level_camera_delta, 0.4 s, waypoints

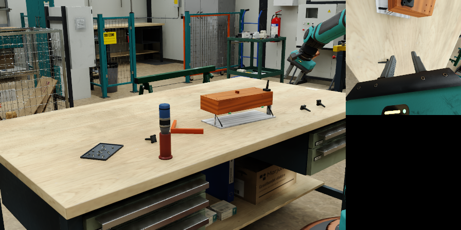R 537 343 1849, -31 86 40, -68 -49 54, 42. Camera 505, 0 26 96, 100 2 0

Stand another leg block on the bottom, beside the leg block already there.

R530520520529454485500
